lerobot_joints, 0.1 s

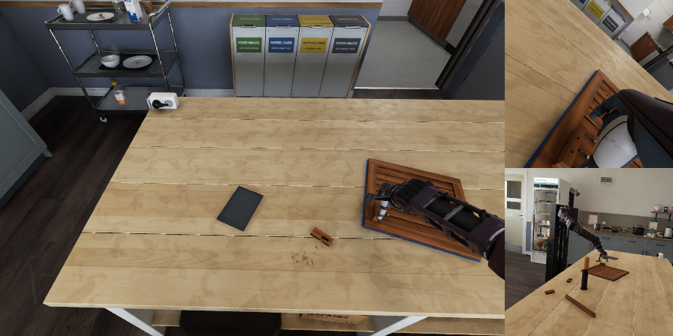R joints 68 36 -98 62 49 -36 55, 634 -229 824, 1 -2 -100, 100 -5 1, 51, tips 12 -4 104, 12 83 105, 5 37 62, -9 34 56, -18 33 50. Torso joints 713. Base. Head 16 47. Camera 128 20 1434, 65 19 -73, 28 -96 0
{"j1.pos": 68.3, "j2.pos": 35.6, "j3.pos": -98.1, "j4.pos": 61.6, "j5.pos": 48.7, "j6.pos": -36.0, "j7.pos": 55.3, "grip.pos": 63, "thumb_x.pos": 12.3, "thumb_y.pos": -3.7, "thumb_z.pos": 104.4, "index_x.pos": 12.2, "index_y.pos": 82.6, "index_z.pos": 105.2, "middle_x.pos": 5.1, "middle_y.pos": 36.7, "middle_z.pos": 62.3, "ring_x.pos": -8.7, "ring_y.pos": 33.6, "ring_z.pos": 55.6, "little_x.pos": -18.2, "little_y.pos": 33.1, "little_z.pos": 49.9, "t1.pos": 712.9, "forward.pos": 0.0, "left.pos": 0.0, "turn_left.pos": 0.0, "pan.pos": 16.4, "tilt.pos": 47.0}

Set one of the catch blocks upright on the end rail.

{"j1.pos": 71.1, "j2.pos": 38.5, "j3.pos": -100.4, "j4.pos": 70.2, "j5.pos": 43.7, "j6.pos": -38.5, "j7.pos": 59.0, "grip.pos": 63, "thumb_x.pos": 12.3, "thumb_y.pos": -4.1, "thumb_z.pos": 104.4, "index_x.pos": 12.2, "index_y.pos": 82.6, "index_z.pos": 105.3, "middle_x.pos": 5.1, "middle_y.pos": 36.7, "middle_z.pos": 61.9, "ring_x.pos": -8.8, "ring_y.pos": 33.5, "ring_z.pos": 55.6, "little_x.pos": -18.0, "little_y.pos": 33.1, "little_z.pos": 49.6, "t1.pos": 712.9, "forward.pos": 0.2, "left.pos": -0.1, "turn_left.pos": 0.0, "pan.pos": 16.4, "tilt.pos": 47.0}
